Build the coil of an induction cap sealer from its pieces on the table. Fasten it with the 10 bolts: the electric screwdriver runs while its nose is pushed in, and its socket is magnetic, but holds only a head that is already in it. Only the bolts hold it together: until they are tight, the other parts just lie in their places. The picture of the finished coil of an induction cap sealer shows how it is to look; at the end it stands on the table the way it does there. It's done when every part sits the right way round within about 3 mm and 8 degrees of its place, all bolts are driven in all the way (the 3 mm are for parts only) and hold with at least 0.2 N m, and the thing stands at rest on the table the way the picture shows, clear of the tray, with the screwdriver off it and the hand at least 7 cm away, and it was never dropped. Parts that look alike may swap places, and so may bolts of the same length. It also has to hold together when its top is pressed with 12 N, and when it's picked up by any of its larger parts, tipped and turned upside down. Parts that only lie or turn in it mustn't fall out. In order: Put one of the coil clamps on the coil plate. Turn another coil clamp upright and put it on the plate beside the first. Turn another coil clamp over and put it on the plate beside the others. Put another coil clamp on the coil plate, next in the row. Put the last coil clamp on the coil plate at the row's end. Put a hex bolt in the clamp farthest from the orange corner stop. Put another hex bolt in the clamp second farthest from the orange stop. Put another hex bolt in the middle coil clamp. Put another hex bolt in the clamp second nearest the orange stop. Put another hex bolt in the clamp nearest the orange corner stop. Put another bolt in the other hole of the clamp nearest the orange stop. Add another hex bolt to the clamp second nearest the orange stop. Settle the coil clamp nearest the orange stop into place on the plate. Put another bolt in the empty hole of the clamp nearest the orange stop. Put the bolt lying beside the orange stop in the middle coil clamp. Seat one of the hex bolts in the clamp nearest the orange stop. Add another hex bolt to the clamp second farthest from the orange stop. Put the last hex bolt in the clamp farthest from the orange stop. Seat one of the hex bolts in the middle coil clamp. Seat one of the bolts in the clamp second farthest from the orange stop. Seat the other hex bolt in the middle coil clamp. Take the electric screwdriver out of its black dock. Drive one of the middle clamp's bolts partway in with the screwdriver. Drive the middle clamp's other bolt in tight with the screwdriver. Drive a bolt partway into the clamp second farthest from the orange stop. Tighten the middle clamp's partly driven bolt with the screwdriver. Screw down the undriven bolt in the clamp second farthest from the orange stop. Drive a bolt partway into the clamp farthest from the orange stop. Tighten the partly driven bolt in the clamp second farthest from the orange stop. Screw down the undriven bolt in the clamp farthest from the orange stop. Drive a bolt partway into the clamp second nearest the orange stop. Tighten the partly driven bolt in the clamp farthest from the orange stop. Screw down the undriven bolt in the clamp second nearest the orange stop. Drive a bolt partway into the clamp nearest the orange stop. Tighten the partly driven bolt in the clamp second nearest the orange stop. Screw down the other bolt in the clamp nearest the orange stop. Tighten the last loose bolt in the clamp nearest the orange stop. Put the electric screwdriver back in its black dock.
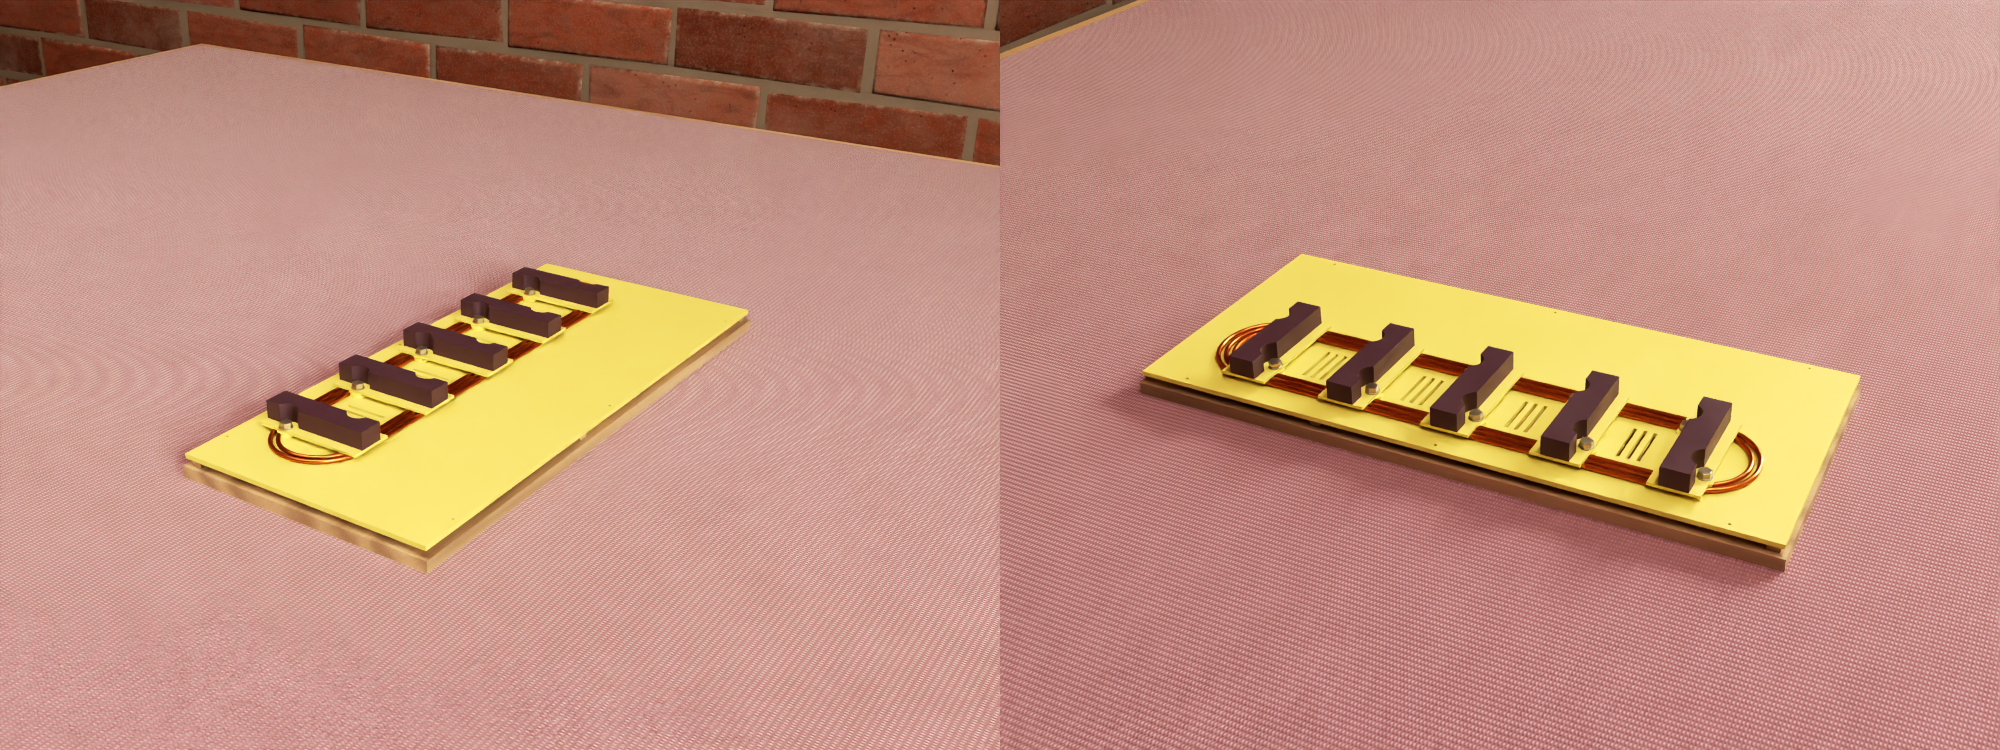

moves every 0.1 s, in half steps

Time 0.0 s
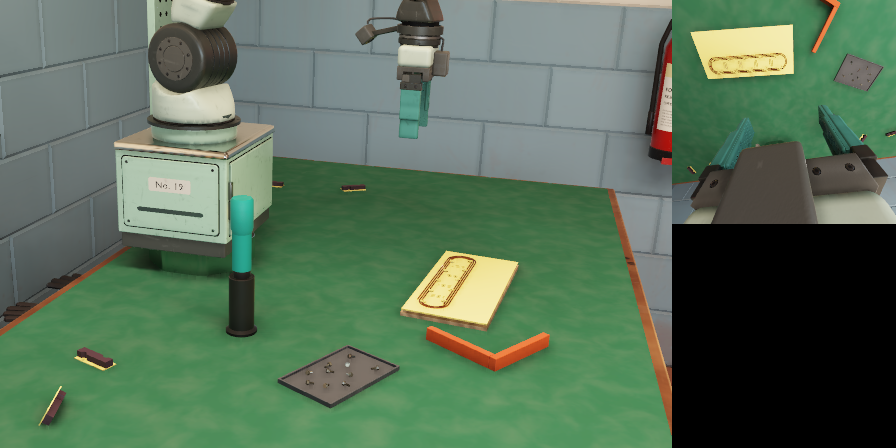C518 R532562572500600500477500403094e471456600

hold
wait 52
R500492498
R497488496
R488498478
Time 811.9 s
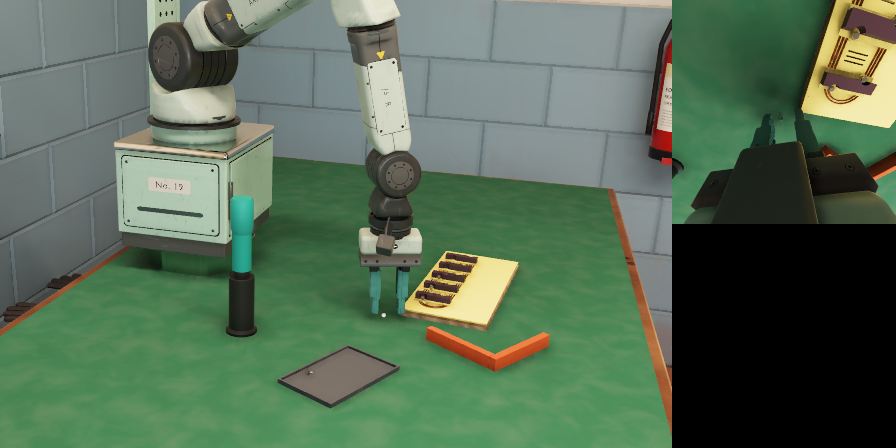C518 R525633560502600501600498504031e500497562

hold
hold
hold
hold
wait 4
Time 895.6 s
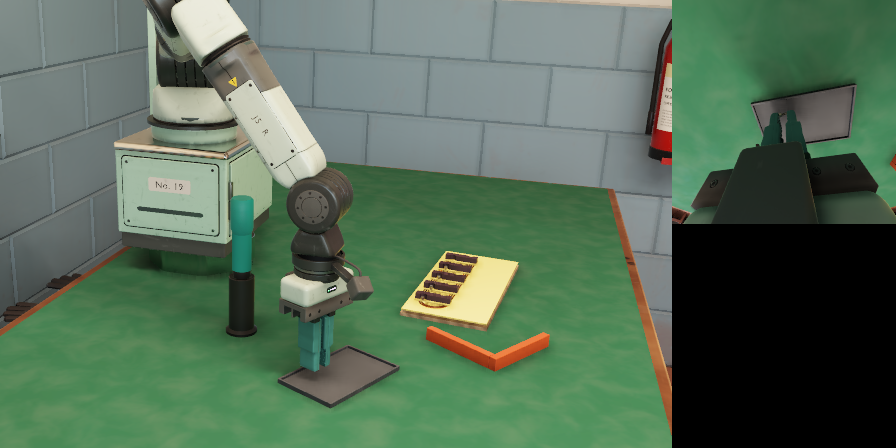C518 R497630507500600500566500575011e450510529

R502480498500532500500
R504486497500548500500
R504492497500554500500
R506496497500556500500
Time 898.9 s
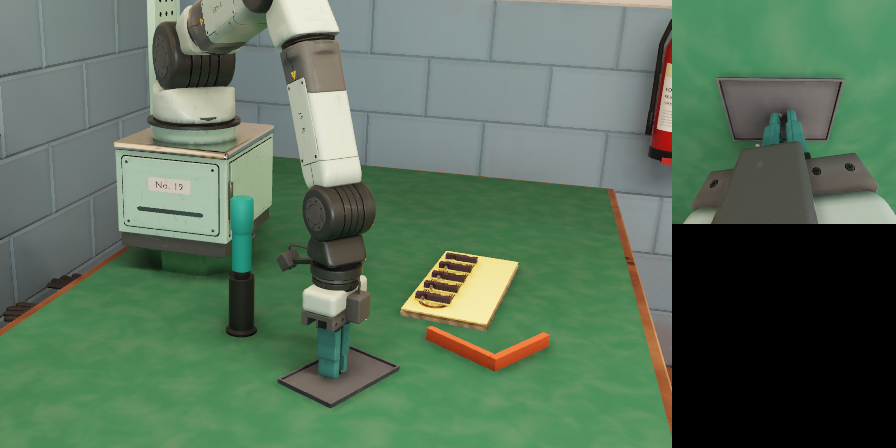C518 R503635509500600500451500413011e481504541

hold
hold
R500500500500500500514
R500500500500500500511
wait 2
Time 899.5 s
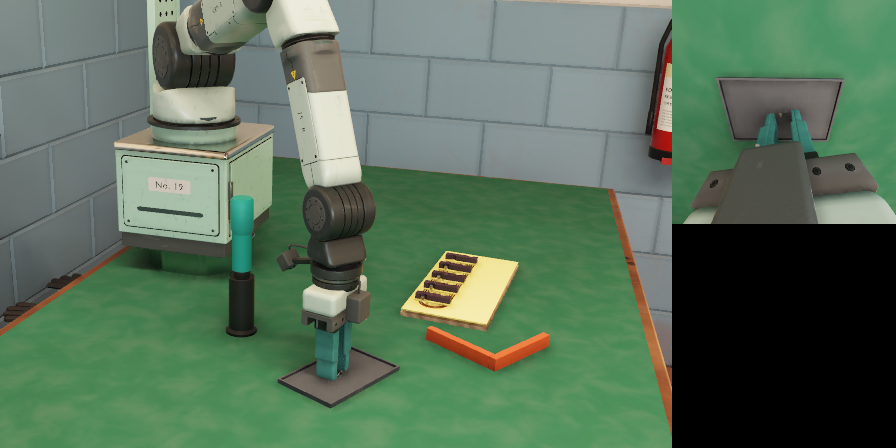C518 R503635509500600500451500413022e481504541

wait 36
R500496500500498502500
R498490498501496504500
R497488496504486509500
R499488496510470519500
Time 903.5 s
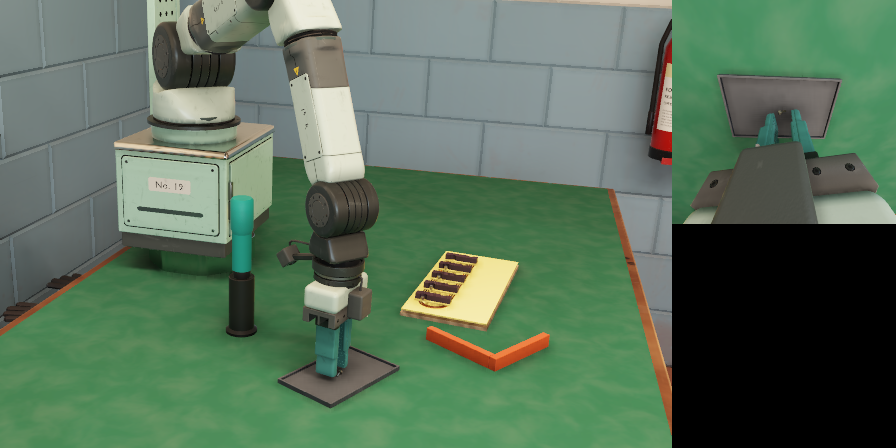C518 R503633509497600501455500410022e482504542

R499490496511458528500
R499492494508454533500
R499492494506454533500
R499490496505454536500
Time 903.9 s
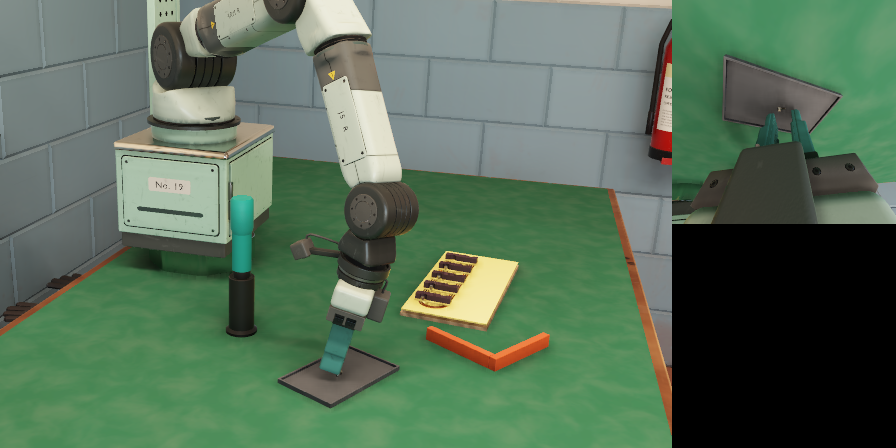C518 R503631508473596503487500401022e491509546

R502490498500454535505
R504492497496454535500
R504494497494454534497
R504494501492454534500
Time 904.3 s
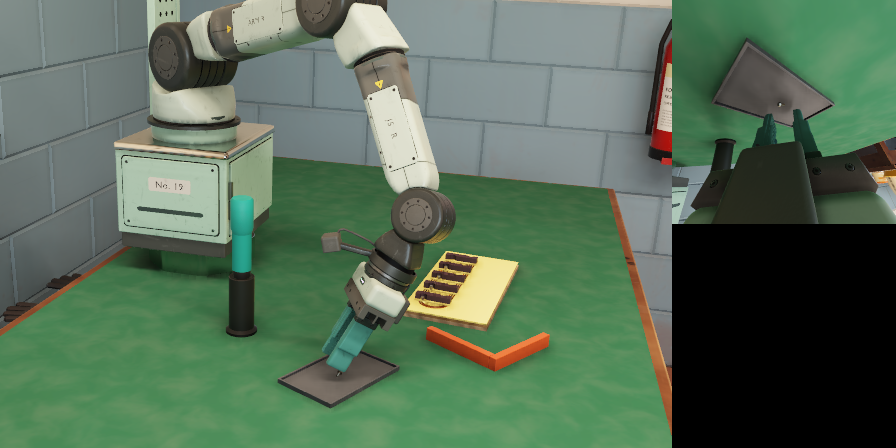C518 R503629508450586488523500403027e503514554

R502496500488454533500
R502498500485454531500
R502500500483454530500
R504502501479454528500
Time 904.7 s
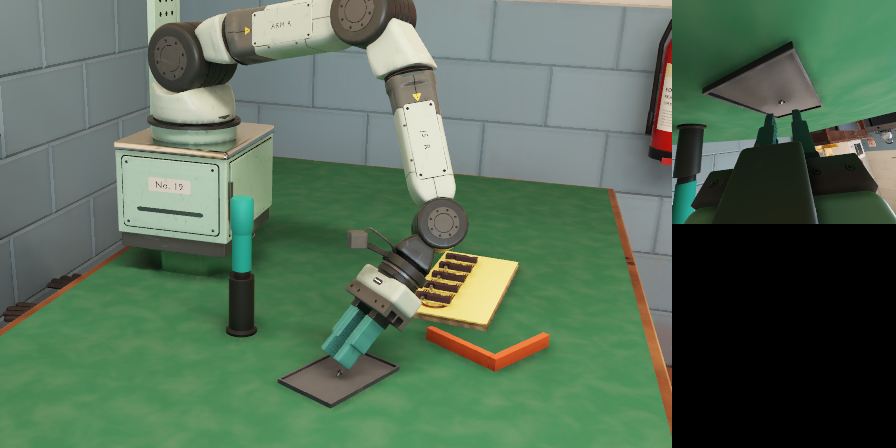C518 R504629507440570461555500416024e515519568

R506500501477454527500
R506502501476454525500
R505504503475456521500e544556594
R505508503477462517500
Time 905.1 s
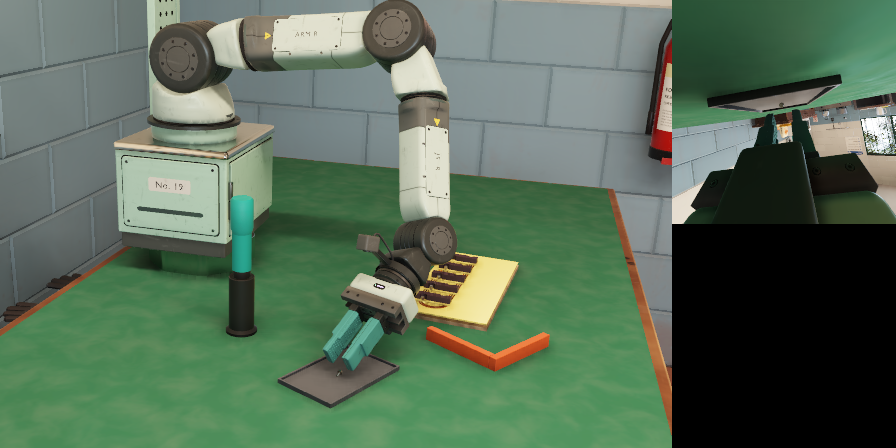C518 R505629508448549430580500440024e526529587

R502510502482472512500
R500510502491486506500
R500508500
R500506500
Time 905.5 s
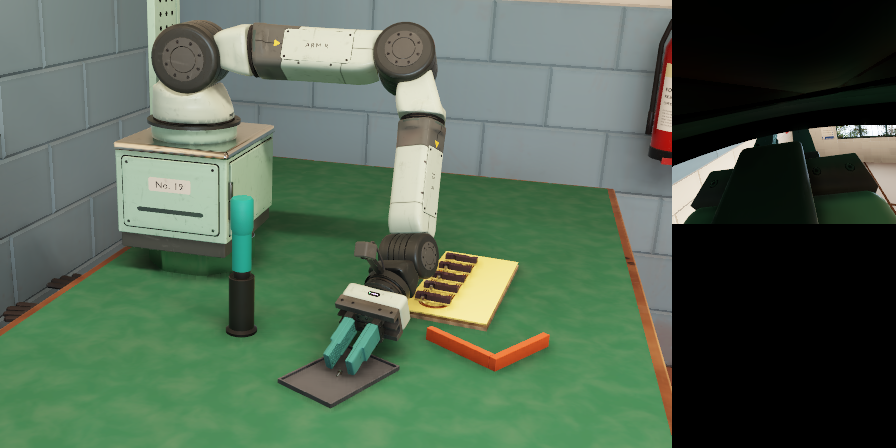C518 R505631508455540420587500451024e529538597

hold
hold
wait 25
R500498500
hold
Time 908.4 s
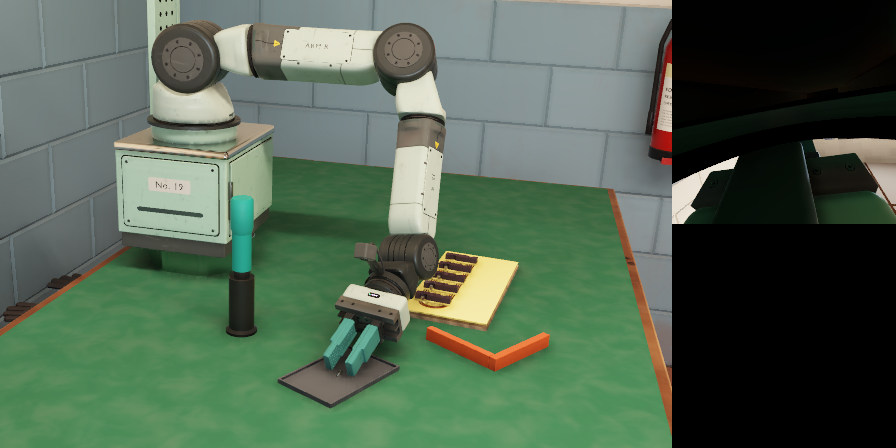C518 R505632508455541420587500451024e529538596

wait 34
R500500500500500500484
hold
hold
hold
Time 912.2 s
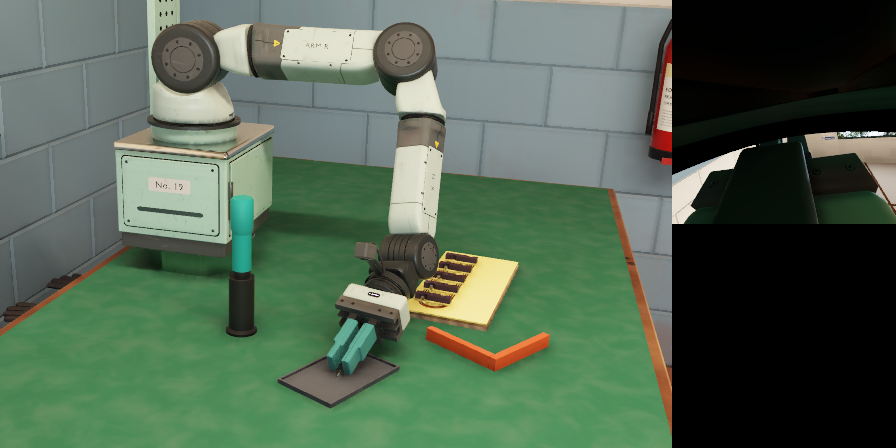C518 R505632508455541420587500451006e529538596

hold
R500500500500500500497
hold
hold
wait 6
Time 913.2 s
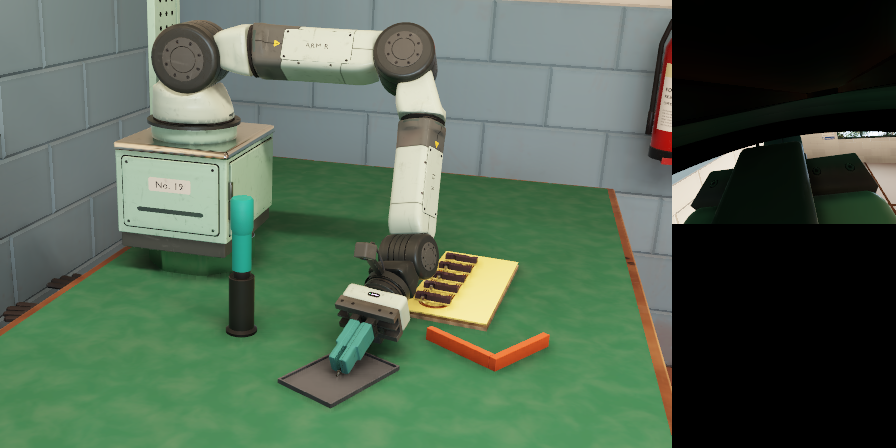C518 R505631508455541420587500451005e529538596

R500500500500500500517
hold
hold
hold
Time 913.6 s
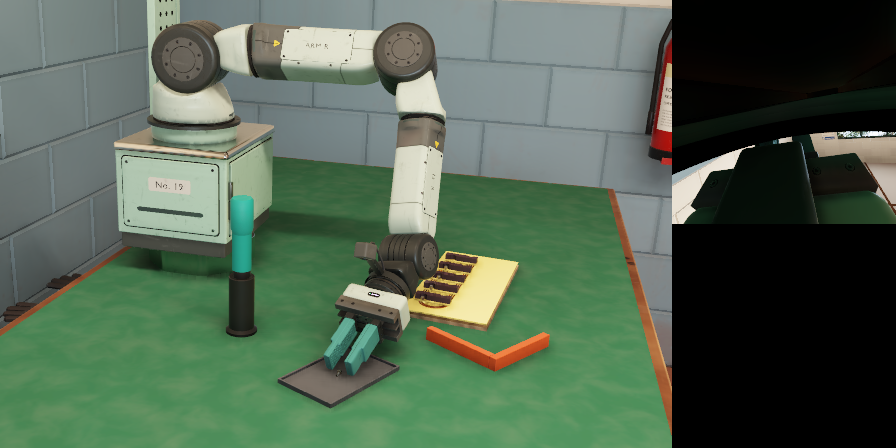C518 R505631508455541420587500451022e529538596

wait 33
R502500500
hold
hold
hold
hold
hold
hold
hold
hold
hold
hold
hold
hold
hold
hold
hold
hold
hold
hold
hold
hold
hold
R500500500500500500485
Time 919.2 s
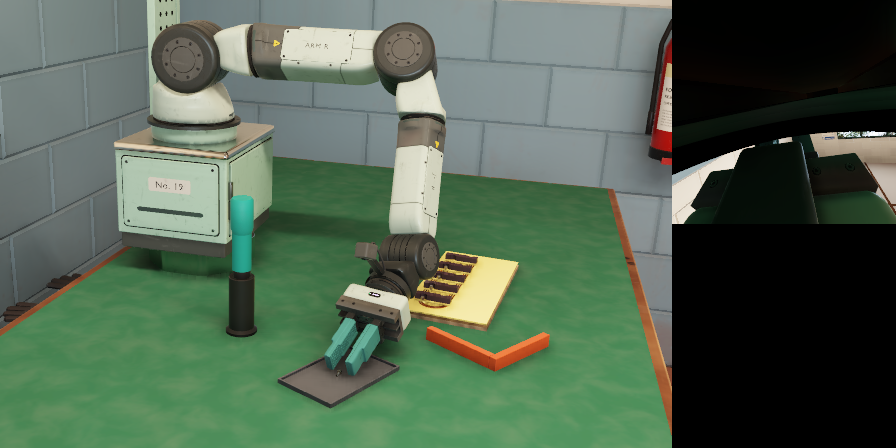C518 R505631508455540420587500451022e529538596

hold
hold
hold
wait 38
R500492500
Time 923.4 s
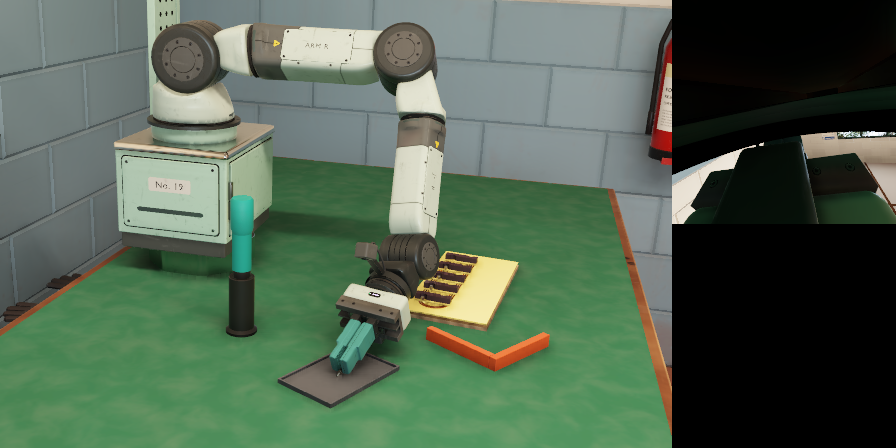C518 R505631508455540420587500451006e529538596

R500484502
R506474513502500500500
R512468530504500497500
R521470545507498497500
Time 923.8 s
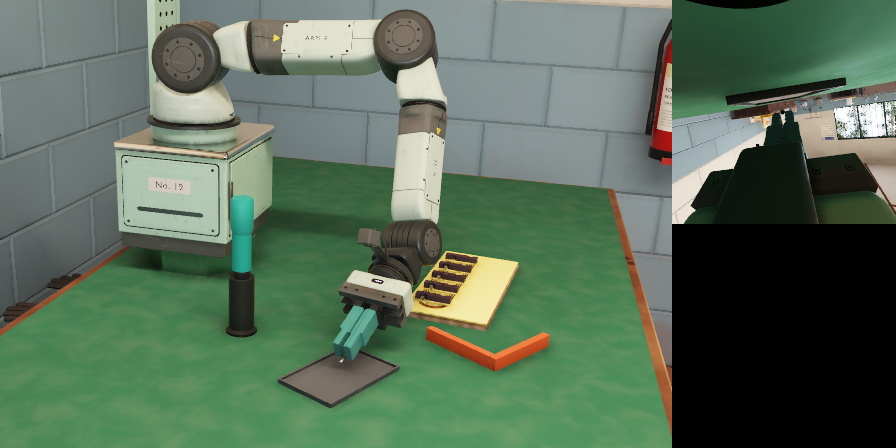C518 R507626511456542421587500451006e529531599

R526478554511498494500
R529484556515500491500
R529488560519498490500
R527492560521498490500
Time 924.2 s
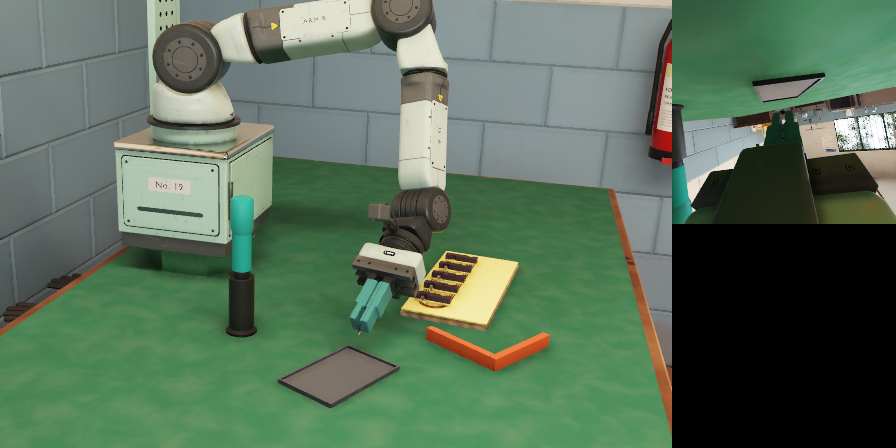C518 R513622523460553425588500453006e528519604

R527494560521498490500
R530494562521498490500
R530496562522498490500
R529498560522498488500
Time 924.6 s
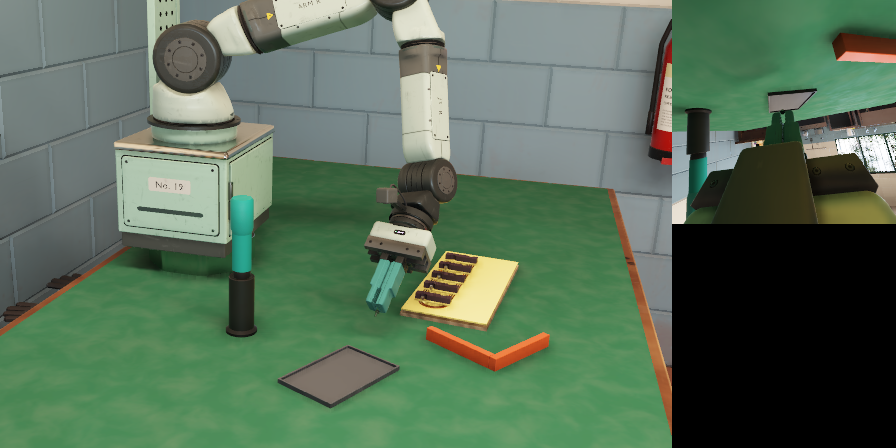C518 R519621535465565433589500454006e524507605

R530498562522498488500
R529500560522498490500
R529500558522498490500
R529500558522496490500
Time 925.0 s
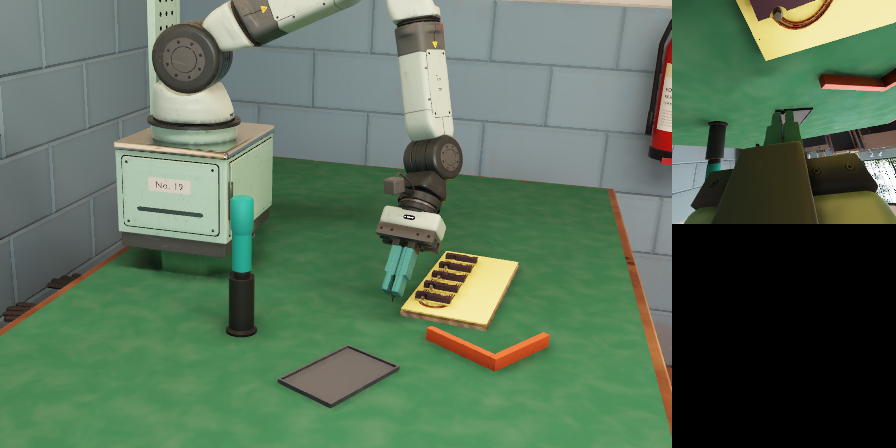C518 R526621550473580446590500456006e520498603

R529500560522498490500
R532502561522498490500
R531502559522498490500
R529502560522498490500
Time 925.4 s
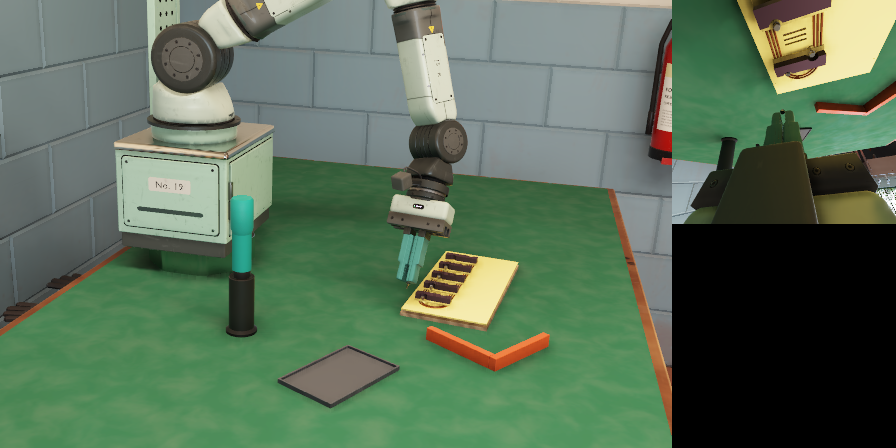C518 R533621563481589459591500458006e516493600

R529502560522498490500
R530502562522496490500
R528504562522496490500
R528506562523498492500
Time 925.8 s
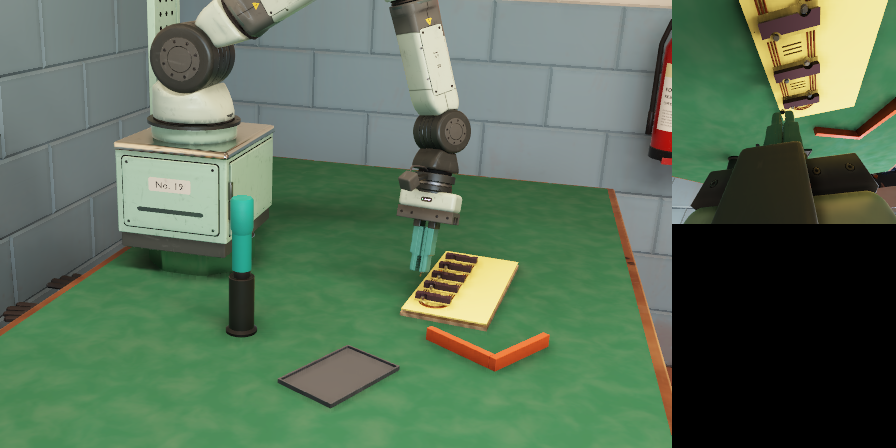C518 R539621577489596474592500460006e514490596

R529506560523498492500
R529504560522498490500
R528504562522498490500
R528504562523496492500
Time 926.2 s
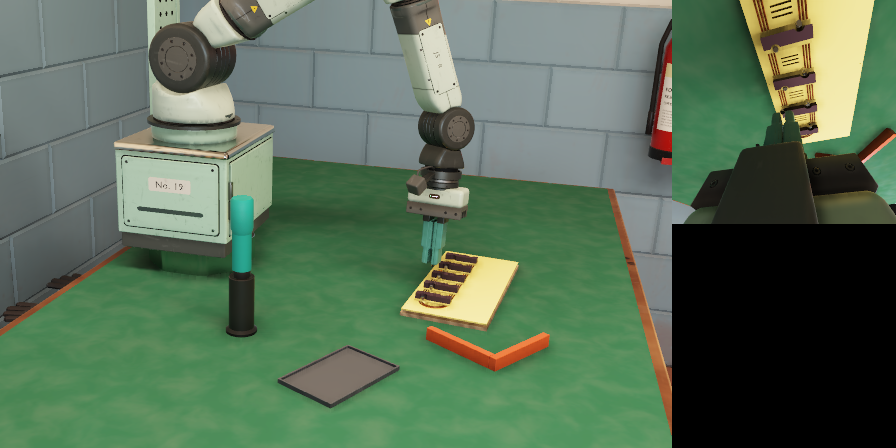C518 R546622590496599491592500461006e512491591

R530504564525496491500
R528506564523498492500
R526508564521498492500
R528512564517498493500
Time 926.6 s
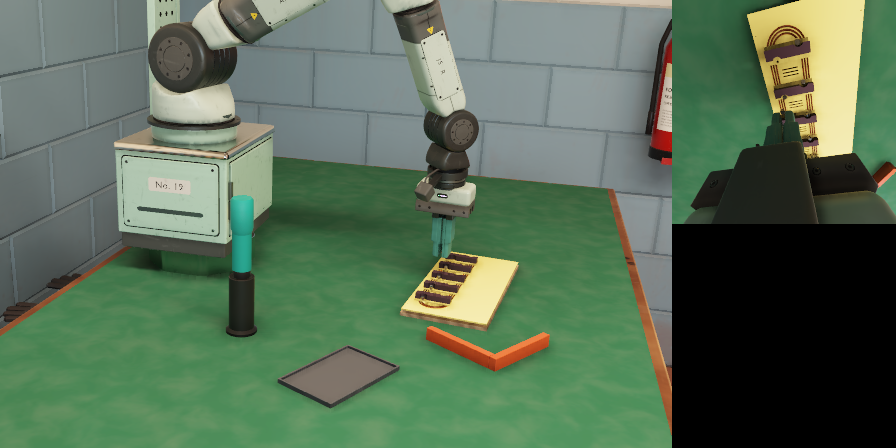C518 R552624604502600507593500464006e513494586

R529514560511498496500
R526518550507500497500
R517522537504500497500
R510520522
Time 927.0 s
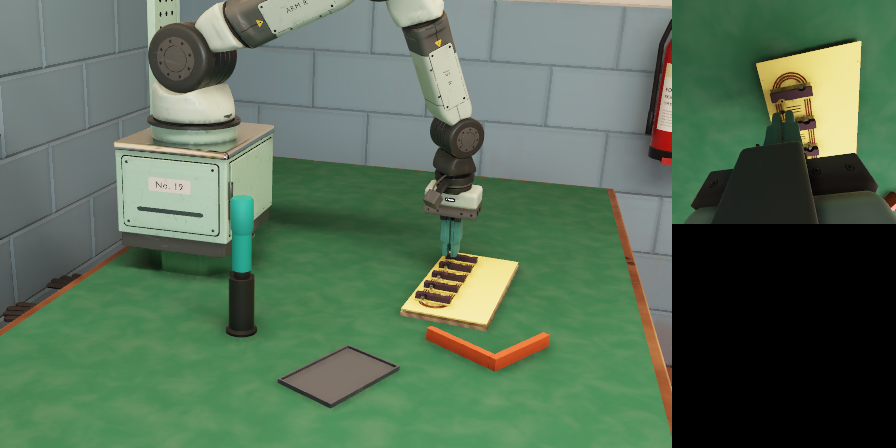C518 R557628615505599514593500464006e517500588

R504512509
R500508502
R500504500
hold
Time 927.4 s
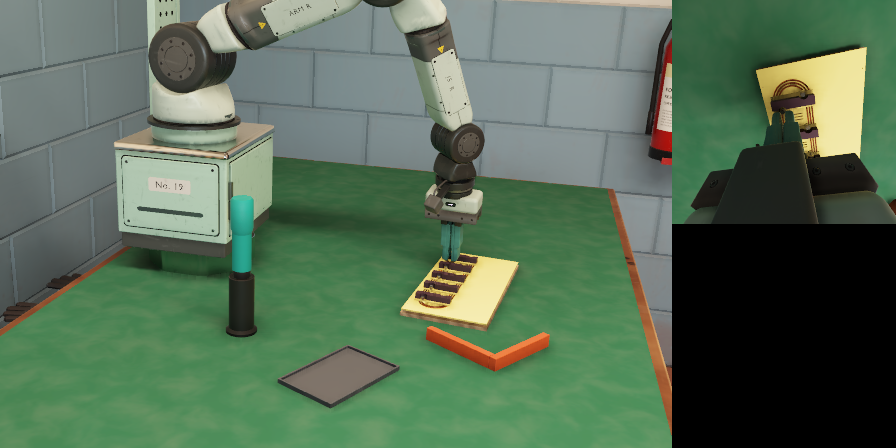C518 R558630616505599513593500464006e518501590

hold
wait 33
R500500500496502501500
R500500500492502499500
hold
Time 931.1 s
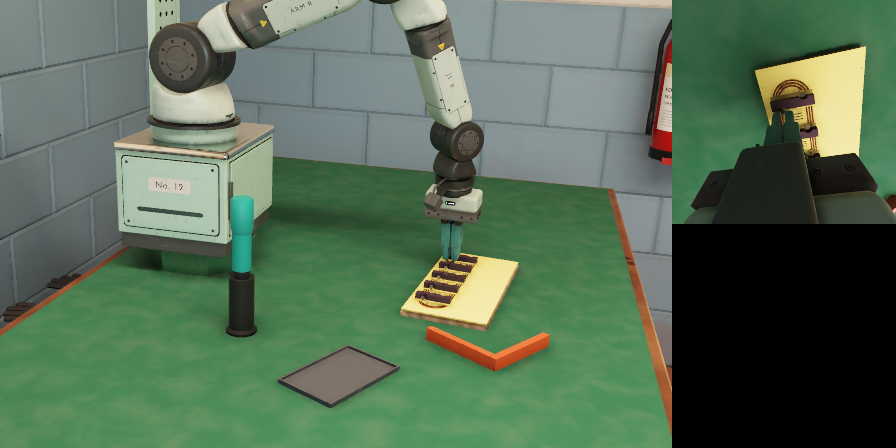C518 R558630617505599510593499464006e519500593

hold
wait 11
R500502500
hold
R500504500
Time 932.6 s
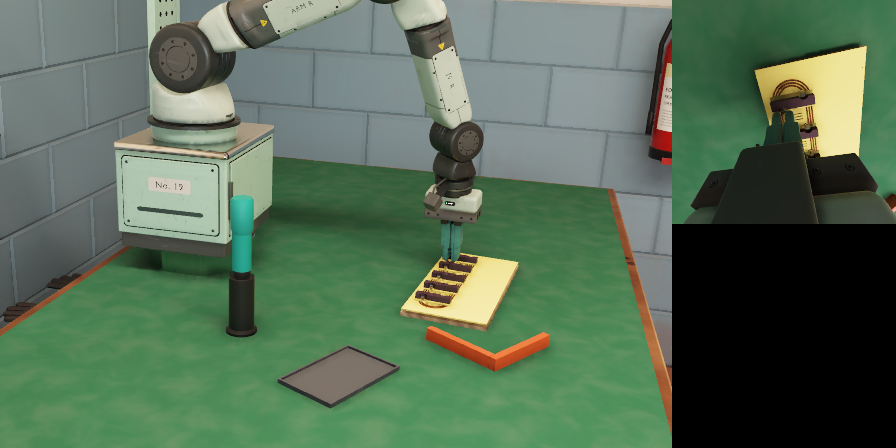C518 R558630616506599510593498463006e519500594

hold
R500502500
R500502500
R500504500
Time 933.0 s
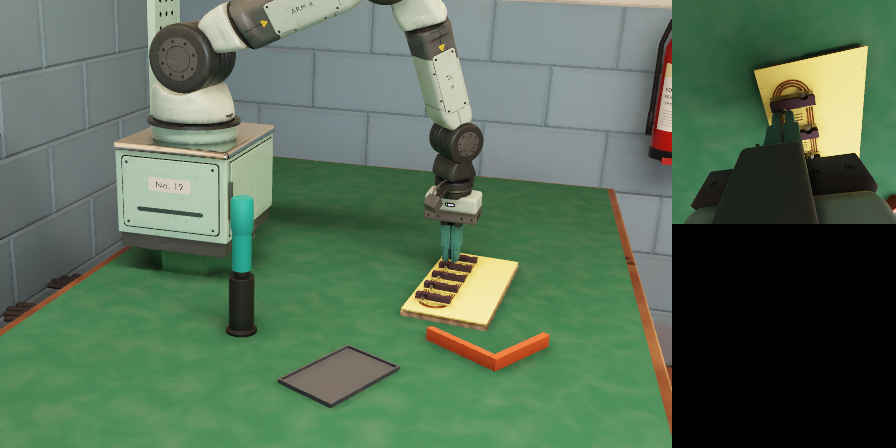C518 R558631616506599510593498463006e519501594

hold
hold
hold
hold
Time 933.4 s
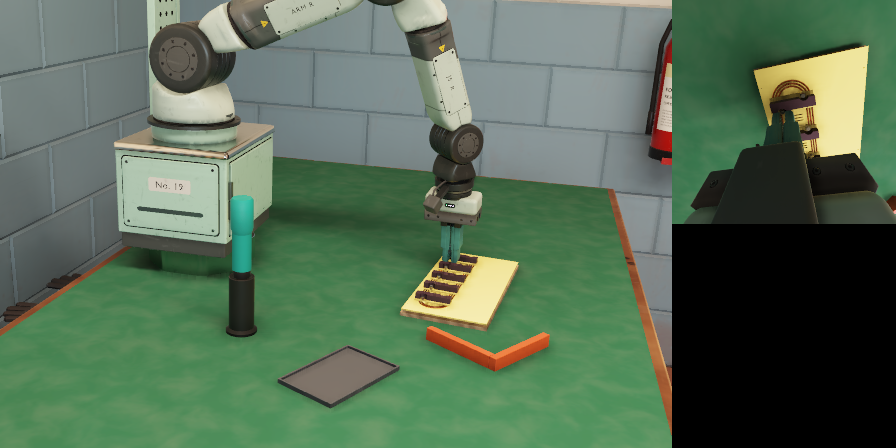C518 R558631616506599510593498463006e519501594

hold
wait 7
R500500500500500500496
R500502500
R500504500
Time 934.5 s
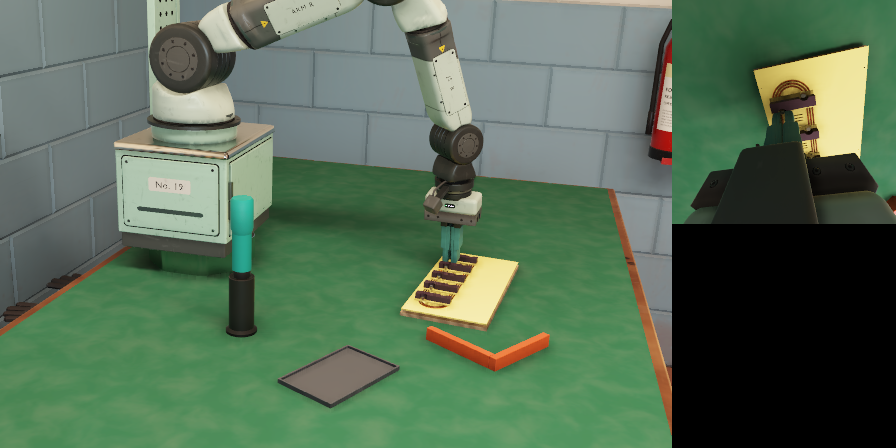C518 R558631616506599510593498463005e519501594

R500504500500500500509
hold
hold
R500500500500500500509
R500500500500500500509
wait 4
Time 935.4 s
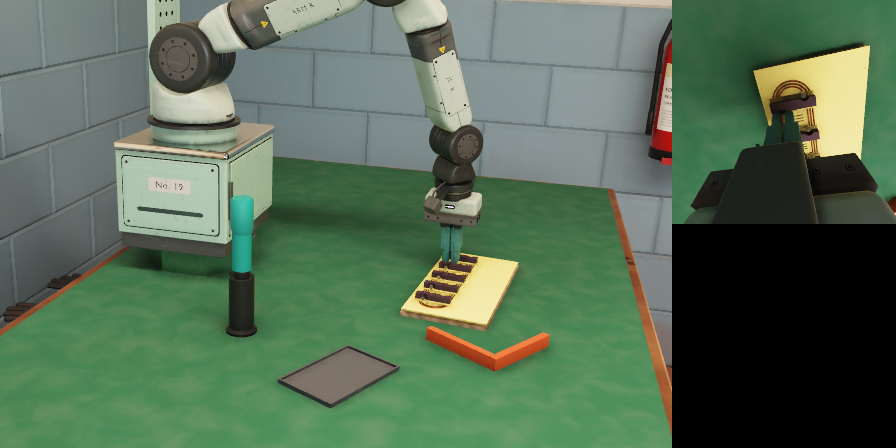C518 R558631616506599510593498463006e520501594

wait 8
R500500500500500500515
hold
hold
hold
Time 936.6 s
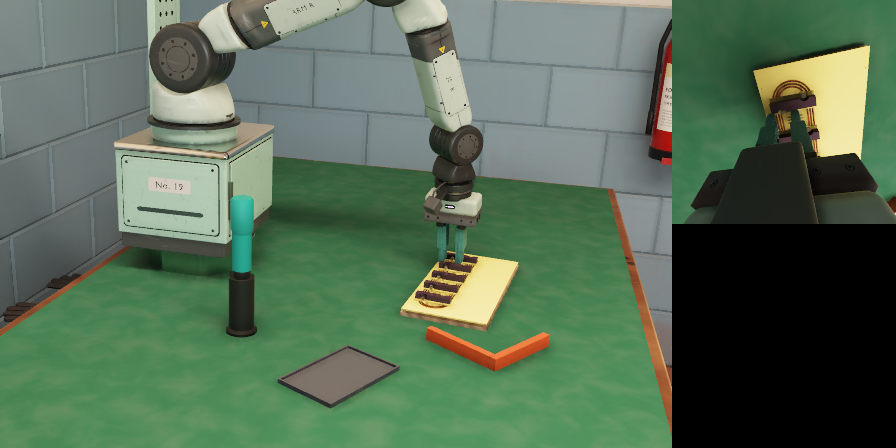C518 R558631616506599510593498463021e520501594

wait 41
R500494498
R499484496500502500500
R497478494500516500500
R494480491500538500500
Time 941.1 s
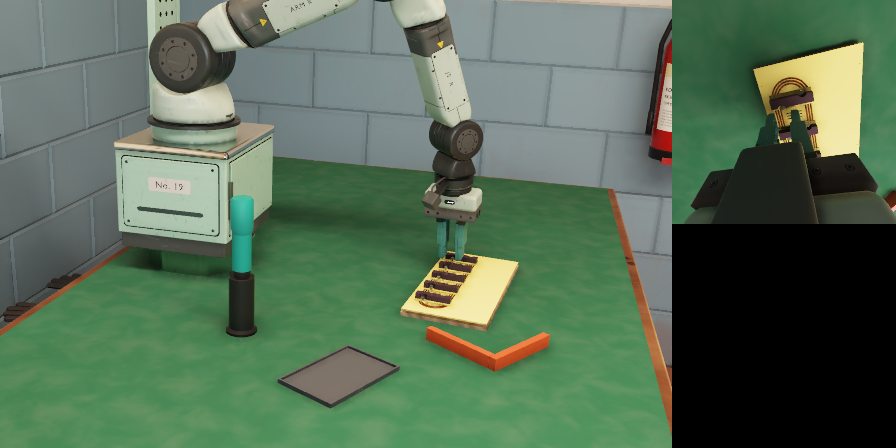C518 R558628616506599510591498459021e518499594

R494486489502554500505
R494490489502560500500
R494492491502558500504
R495494493502560500500
